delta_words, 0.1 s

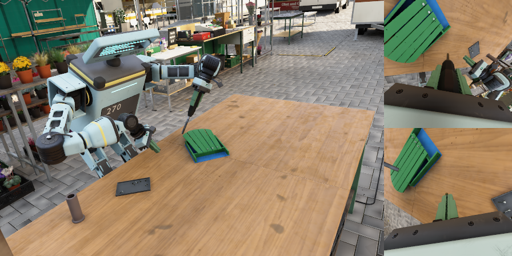R -222 625 1160, 46 85 26, -12 35 -93, 2. L -29 463 1299, -46 85 -25, -47 -47 -75, 33. Base. Camera 1484, -4 41 91, 100 9 0

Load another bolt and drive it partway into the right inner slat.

R right 21 up 5 away 20 tipnear 3 ccw 9 tipright 8 close 2 L up 1 tipaway 0 close 33 B500500500
